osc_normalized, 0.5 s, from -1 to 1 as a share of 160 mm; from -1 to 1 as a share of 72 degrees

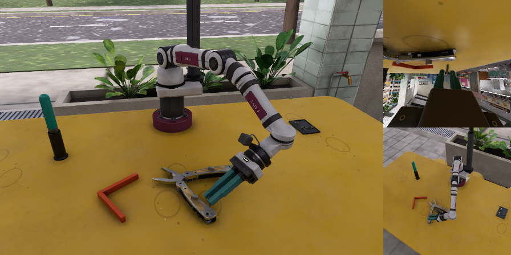R 544 39 67, 25 -83 -51, 97 24 8, 14. Camera 1041 -95 548, -87 15 -48, 17 99 0

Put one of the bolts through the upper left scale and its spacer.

[0.040, -0.049, -0.007, -0.009, -0.005, -0.005, 1.00]
